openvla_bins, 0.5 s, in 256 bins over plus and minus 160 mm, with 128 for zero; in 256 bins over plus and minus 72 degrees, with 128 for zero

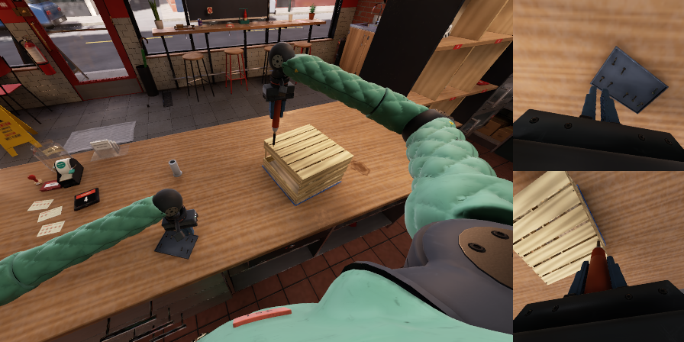R 83 -234 765, -1 69 72, -96 20 -20, 31. L -267 243 731, 6 69 72, -98 16 -7, 9. Base. Head -21 46. Camera 1522, 0 -69 -72

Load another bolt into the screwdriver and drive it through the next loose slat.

128 128 128 128 128 128 48 103 161 125 129 133 140 22 128 128 128 128 128
